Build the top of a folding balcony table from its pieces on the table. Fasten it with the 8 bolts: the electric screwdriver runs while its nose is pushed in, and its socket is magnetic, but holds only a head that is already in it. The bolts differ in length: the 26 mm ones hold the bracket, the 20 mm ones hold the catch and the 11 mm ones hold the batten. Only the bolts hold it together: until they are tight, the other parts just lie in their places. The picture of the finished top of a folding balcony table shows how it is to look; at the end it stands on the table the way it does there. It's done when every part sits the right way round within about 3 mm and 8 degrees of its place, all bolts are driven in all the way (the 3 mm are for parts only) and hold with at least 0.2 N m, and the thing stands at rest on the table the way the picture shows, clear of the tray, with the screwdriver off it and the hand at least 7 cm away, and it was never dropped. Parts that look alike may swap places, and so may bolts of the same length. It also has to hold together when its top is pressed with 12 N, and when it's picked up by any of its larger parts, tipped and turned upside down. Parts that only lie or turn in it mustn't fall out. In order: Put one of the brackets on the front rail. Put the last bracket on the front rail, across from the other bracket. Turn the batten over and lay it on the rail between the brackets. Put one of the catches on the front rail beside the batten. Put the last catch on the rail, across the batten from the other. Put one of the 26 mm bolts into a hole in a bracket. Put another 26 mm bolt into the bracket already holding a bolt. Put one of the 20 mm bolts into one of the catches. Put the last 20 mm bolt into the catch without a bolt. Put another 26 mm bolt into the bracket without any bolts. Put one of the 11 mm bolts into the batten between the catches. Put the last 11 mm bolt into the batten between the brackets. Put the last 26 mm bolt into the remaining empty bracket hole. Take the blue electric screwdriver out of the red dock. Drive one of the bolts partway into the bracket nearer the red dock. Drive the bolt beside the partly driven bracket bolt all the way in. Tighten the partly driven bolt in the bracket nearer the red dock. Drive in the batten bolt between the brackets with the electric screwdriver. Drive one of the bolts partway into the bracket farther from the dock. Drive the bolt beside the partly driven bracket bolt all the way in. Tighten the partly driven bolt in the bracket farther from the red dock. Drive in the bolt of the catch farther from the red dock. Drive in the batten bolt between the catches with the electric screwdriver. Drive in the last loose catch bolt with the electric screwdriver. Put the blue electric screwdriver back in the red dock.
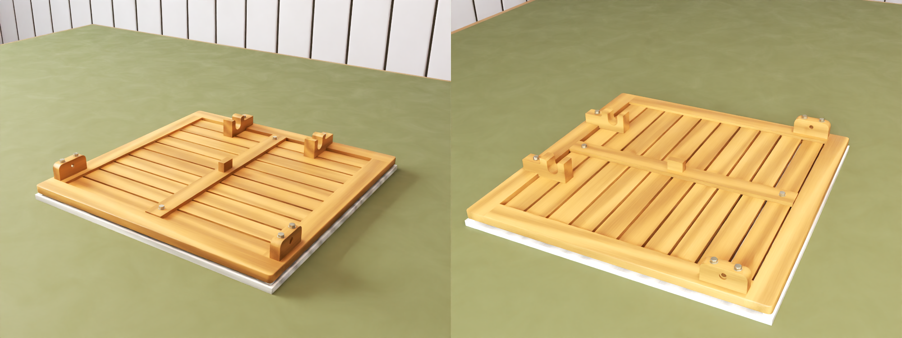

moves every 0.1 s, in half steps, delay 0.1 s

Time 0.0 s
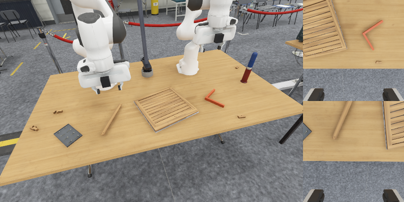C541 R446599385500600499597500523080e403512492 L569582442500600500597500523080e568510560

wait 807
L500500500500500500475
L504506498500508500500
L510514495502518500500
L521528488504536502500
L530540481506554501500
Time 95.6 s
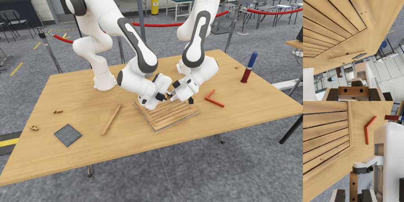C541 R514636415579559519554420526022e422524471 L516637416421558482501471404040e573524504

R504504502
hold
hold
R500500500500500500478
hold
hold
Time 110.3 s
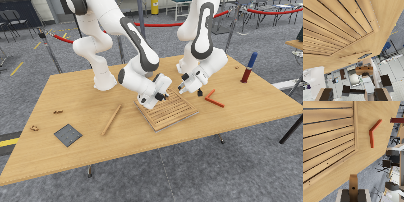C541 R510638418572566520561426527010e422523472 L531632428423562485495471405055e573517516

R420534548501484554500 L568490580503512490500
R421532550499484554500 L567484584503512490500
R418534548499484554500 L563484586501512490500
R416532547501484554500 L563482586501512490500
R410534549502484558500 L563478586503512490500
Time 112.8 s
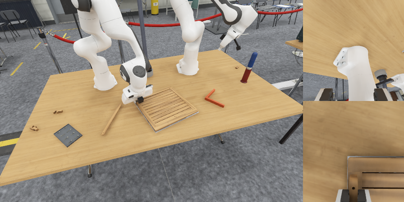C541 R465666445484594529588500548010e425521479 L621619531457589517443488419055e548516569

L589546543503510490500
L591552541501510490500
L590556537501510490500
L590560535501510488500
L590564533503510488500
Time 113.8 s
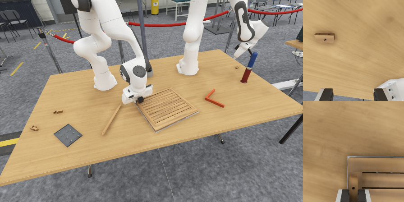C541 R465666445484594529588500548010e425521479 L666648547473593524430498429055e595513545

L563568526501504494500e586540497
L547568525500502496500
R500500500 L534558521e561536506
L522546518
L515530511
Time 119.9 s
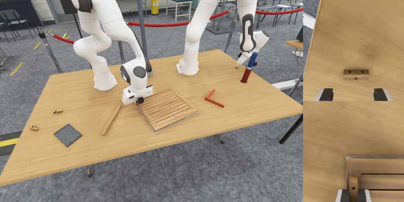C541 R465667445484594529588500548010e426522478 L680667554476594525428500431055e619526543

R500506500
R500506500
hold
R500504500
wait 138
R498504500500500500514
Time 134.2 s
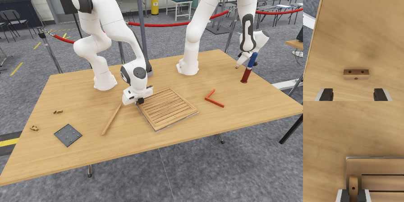C541 R465668445484594530588500548010e427523477 L680667554476594525428500431055e619526543

R498504500500500500512
hold
hold
R502498500
R502492500 L498504498e501500508
R502484502 L496510498500502500500
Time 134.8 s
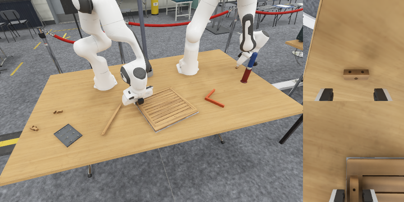C541 R465669445484594530588500548024e427523477 L680667554476594525428500431055e619526543

R500474500 L496520498
R498466500 L496526498e517512508
R498460500 L496526498
R500460500 L498520500e513510513
R500468498 L498514498
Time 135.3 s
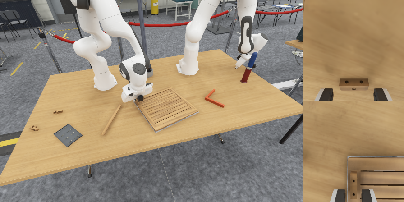C541 R465662446484594529588500548022e423519481 L679671554477594525428500431055e623528545

R500480498 L500508502
R500492500
L500502500
hold
L498502500500500500460
L500500500500500500460
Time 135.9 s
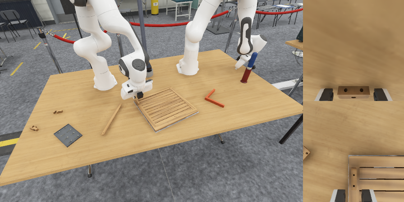C541 R465657445484594530588500548022e420517484 L679674554477594525427500431055e624529546

L500500500500500500460
L500500500500500500460
L500500500500500500490
L500500500500500500490
L500500500500500500490
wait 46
L500494500
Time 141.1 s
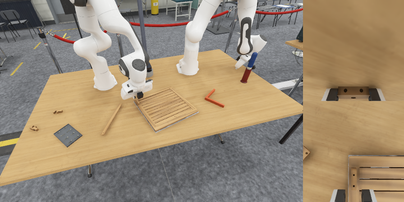C541 R465657445484594530588500548022e420517484 L679674554477594525427500431040e624529546

L500486500
L500470498
L500452496
L499428492500496504500
L495410490499492506500
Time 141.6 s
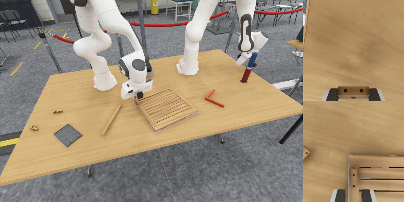C541 R465657445484594530588500548022e420517484 L678666553477594525427500431040e620526546

L489398489499492508500
L486394485499492508500
L483396476501492510500
L481398470501490510500
L477404466501490510500
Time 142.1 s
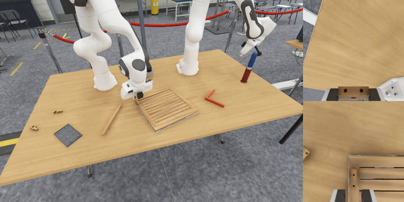C541 R465657445484594530588500548022e420517484 L675640549470593522433496426040e602516547

L474410464499492510500
L468418457499492510500
L460422444499492510500
L453428434499492510500
L449436431499492510500
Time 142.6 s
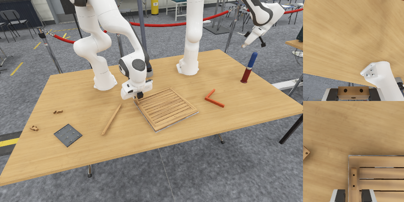C541 R465657445484594530588500548022e420517484 L667618537462590519439491421040e586511547

L446446427499492510500
L442454425499492510500
L440464424499492510500e463498492
L438474426499492508500
R506496495500502496500 L436484424499492508500
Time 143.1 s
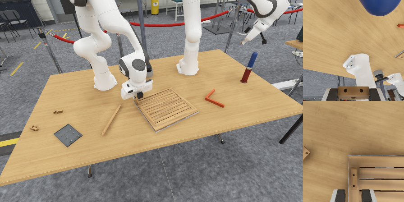C541 R465657445484594530588500548022e420517484 L652606519454588516445486417040e574510547

R517488486499504488500 L432490420499490508500
R533474471499508474500 L429494417499490510500
R550460457500510458500 L428496419499492510500
R561448446499514448500 L426500423499492510500
R566444439498516444500 L426502427499492508500
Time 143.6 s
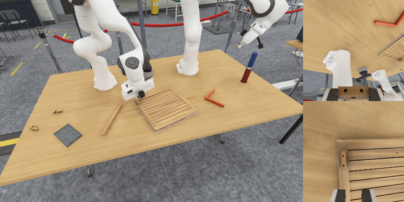C541 R473651439507595529588480543022e418516485 L634604499447584512453483413040e568510546

R568444433500516444500 L424508427497492508500
R570442433500516444500 L422512425497492508500e483502494
R570442435500516444500 L418516426499490508500
R566444441498516444500 L420516428499490508500
R565452447499516448500 L419520430497490508500
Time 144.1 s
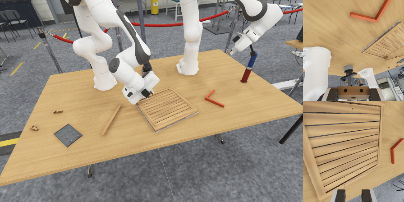C541 R490636422555580525573440532022e415516483 L614606480441580508461480410040e563510545

R564460453499514454500 L417520430497490508500
R561480468501510466500 L419520432499490508500
R557504486500506480500 L421522434499492508500
R549520503501504490500 L421522436497492508500
R535524509 L417522434497492508500
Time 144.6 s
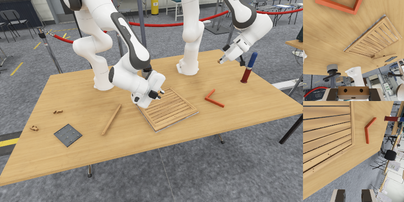C541 R506631414578560519554420526022e418520476 L593612463435576503469477408040e564510544

R521516506 L413524434499490508500
R509508505 L413526436499490508500
L413526438499490508500
R500502500 L414528440497490508500
L414528444497490508500
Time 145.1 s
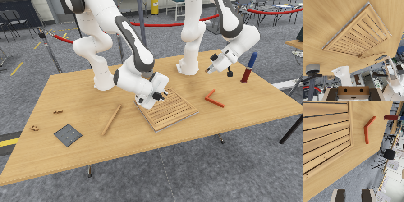C541 R510633415579559518554420526022e421522474 L571618447430571497478474406040e568511538

L416526448499490508500
L417528450499490508500
L414532446499490508500
L410534447499490508500
L408532449499490508500e534520442
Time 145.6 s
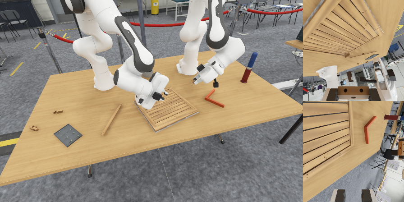C541 R510634415579559518554420526022e421522474 L549625433425566491487473405040e574513528

L407530451497490506500
L407530451497490508500
L407530455499490508500
L413530456499490508500
L426524463499492506500
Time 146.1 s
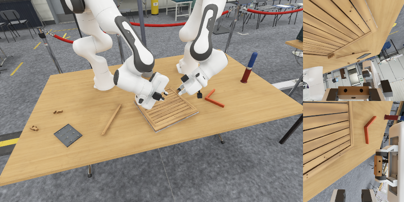C541 R510634415579559518554420526022e421522474 L526633421422561485497471404040e582520512

L443520474
L466512483500496502500
L485506493
hold
hold
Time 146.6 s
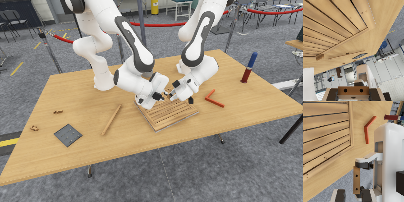C541 R510634415579559518554420526022e421522474 L516637416421559482501471404040e583526502

hold
L500500498
hold
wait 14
R504500502
R510504503
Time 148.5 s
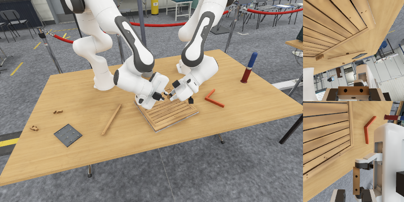C541 R510634415579559518554420526022e421522474 L516637416421559482501471404040e583526502

R519506506
R521508506502500500500
R519506504
R512508503
R508504503
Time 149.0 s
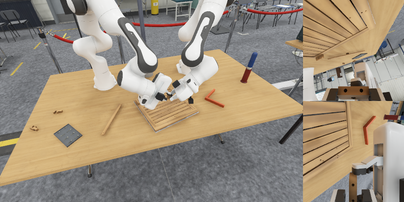C541 R514635416579558519554419525022e423524472 L515637416421559482501471404040e583526502

R504502502
hold
hold
R500500500500500498478
hold
hold
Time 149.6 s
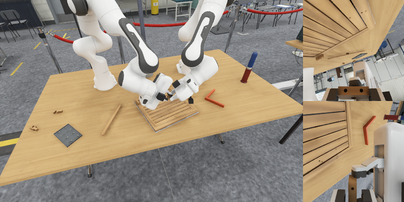C541 R515636416579558519553419525021e423524472 L515637416421559482501471404040e583526502

hold
hold
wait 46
L500502500500500500515
hold
hold
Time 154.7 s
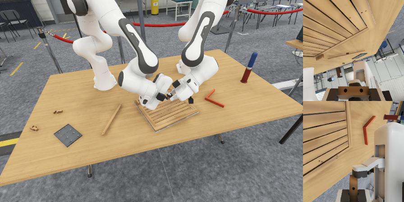C541 R515636416579558519553419525010e423524472 L516637416421559482501471404046e583526502

hold
L500498500
L506494501
L517490504
L535484509
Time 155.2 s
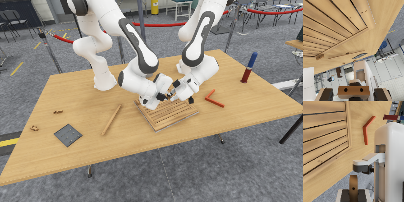C541 R515636416579558519553419525010e423524472 L516636416421559482501471404055e583526502

R500502502500500502500 L552482513
R503504512499498506500 L570486515
R507508527499496514500 L582494518
R511514551501494526500 L595496521
R513522571500490536500 L601498524
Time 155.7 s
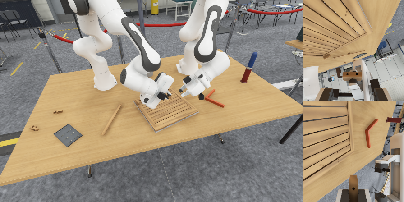C541 R515637420575563520558423526010e424524473 L533633420421559482501471404055e584521510

R519528589500486544500 L603500526
R522530594501486548500 L603504528
R522530596499486548500 L605502524
R522530594499486546500 L605502522500500500500
R521528592501486546500 L602500520
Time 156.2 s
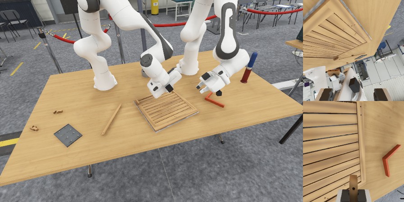C541 R521644442542587527580451533010e430523481 L560633426421559481501471404055e587518517

R519528591500488544500e539512532 L601500522
R517526589500488544500 L597500522
R517526587500486544500 L591502523
R516528581500488542500 L591502523
R516532575502490536500 L591502523
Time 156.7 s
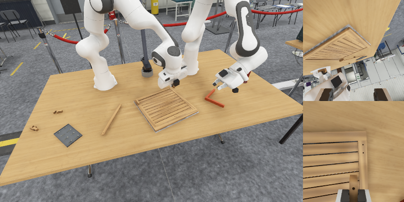C541 R526651466501595530589486543010e441526488 L585633432421559481501471404055e593518520

R512540559500492524500 L574502519
R508546543501494514500 L547500511
R505550530 L523500506
R504546522
R503536514
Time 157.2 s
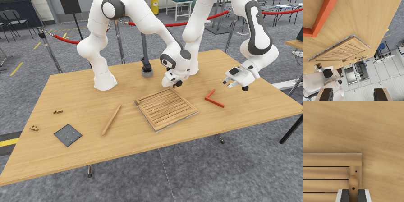C541 R528662478484594530588500547010e451534490 L599633436421559481501471404055e599520521

R503522508
R502510502
hold
hold
hold
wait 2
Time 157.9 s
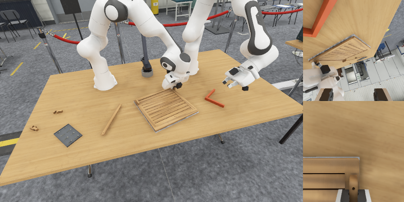C541 R529667480484594530588499547010e454537490 L599633435421559482501471404055e599520521

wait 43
R498502500
R498504500
R498506500
R500506500
R500506500
R500506500
R500504500
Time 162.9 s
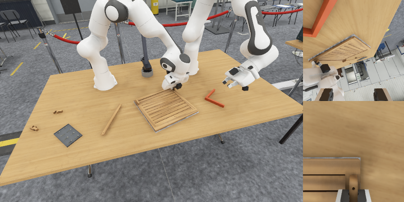C541 R528668480484594530588499547010e454538489 L599633435421559482501471404055e599520521

R500504500
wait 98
R500504500500500500515
R500504500500500500511
hold
hold
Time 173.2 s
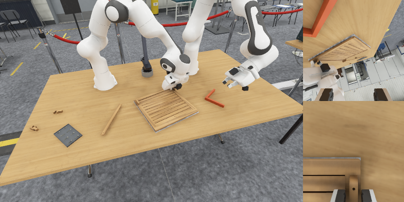C541 R528669479484594530588500547023e454538489 L599633435421559482501471404055e599520521

hold
R500496502
R500488500
R500474500
R498456498
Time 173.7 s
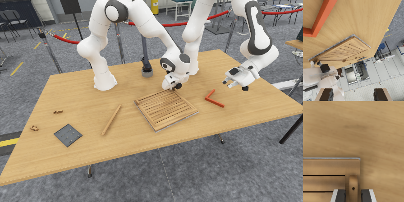C541 R528667480484594530588499547021e454538489 L599633435421559482501471404055e599520521

R489452493498502500500
R476456482496506500514
R454472464496510500500
R432484446494516501500
R417496436492518501500
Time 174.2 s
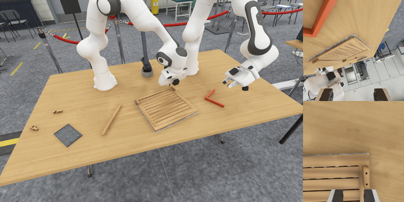C541 R522657474486595528591500542034e446530491 L599633435421559482501471404055e599520521

R415496438492518501500
R416496440490516501500
R414496442490518499500
R416498444490518499500
R420498444490518501500
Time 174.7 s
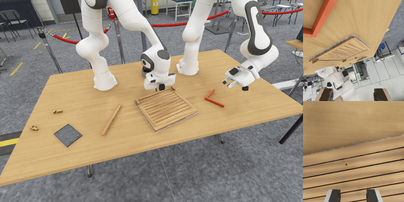C541 R499656459491597523596502527035e435522490 L599633435421559482501471404055e599520521

R422498443490518501500
R417498438490518501500
R413498438492518501500
R414498440492518501500
R418500442490516501500
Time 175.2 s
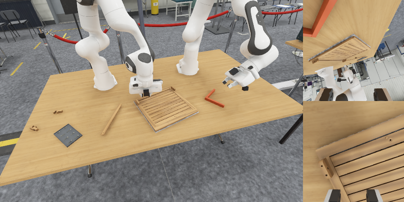C541 R477655443495599516599504510035e425518489 L599633435421559482501471404055e599520521

R422500443490516501500
R420500442490518501500
R418498440490518499500
R416498440490518499500
R416496442490518501500
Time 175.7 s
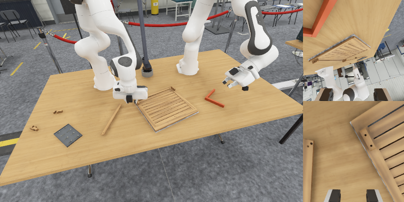C541 R456655428497600508600503495035e417516487 L599633435421559481501471404055e599520521

R416496440490518501500
R413496436490518501500
R420506440492516501500
R431516449494514501500e512512475
R446532463496508500500
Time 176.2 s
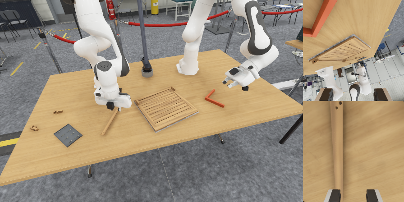C541 R434655412498600501598502479035e412516483 L599633435421559481501471404055e599520521

R457546470
R470546481
R481534488
R491518491498502500500
hold
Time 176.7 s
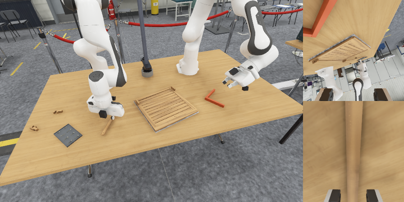C541 R425664407498600500597502477035e418521473 L599633435421559482501471404055e599520521

hold
hold
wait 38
R500500502
R503504508
R504506518
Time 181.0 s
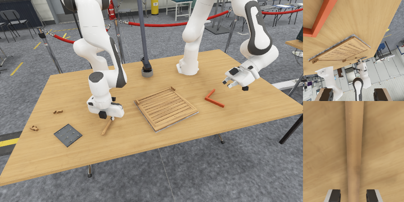C541 R425665407498600500597502476035e418522472 L599633435421559482501471404055e599520521

R507508531
R510510539
R511512545502500500500
R509512547
R511512545
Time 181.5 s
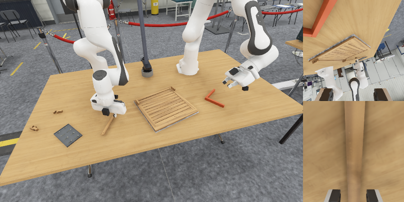C541 R427667416498600500597502476035e419521474 L599633435421559482501471404055e599520521

R510514539
R509516525
R506516516
R503514508
R500510502
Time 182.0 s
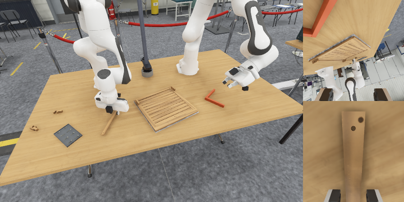C541 R429671423498600500597502476035e420522473 L599633435421559482501471404055e599520521

R500506498
hold
hold
R500500500500500500465
hold
hold
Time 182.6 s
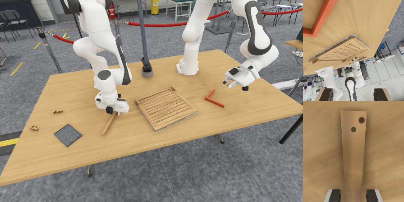C541 R429672423498600500597502476034e421523472 L599633435421559482501471404055e599520521

hold
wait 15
R500498500 L498498498500500502464
R502492500 L487496495504496504500
R504480500 L469492489511492509500e500500502
R510460499 L440484480518486518500
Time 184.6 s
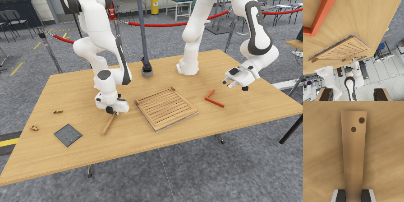C541 R429672423498600500597502476020e421523473 L598633435421558481502472404052e599520521

R520442496 L421478474523482526500
R532430495 L411476475527482527500
R540428498502500498500 L413478477529482529500
R548430499503496494500 L411478477529484529500
R552436497503488486500 L411478475529484529500
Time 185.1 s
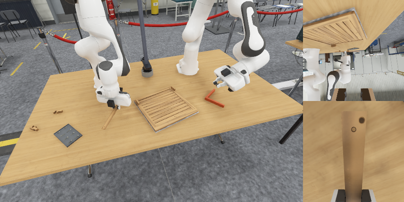C541 R436657422498600500597502476020e413515485 L578628429413545480520496402019e596520520

R562448496503476472500 L411476475527486527500
R568460495506470459500 L415478476527488527500
R570466495505466453500 L413480477529490529500
R568468493501464452500 L411480475531490531500
R570470493497464450500 L409478475533490531500
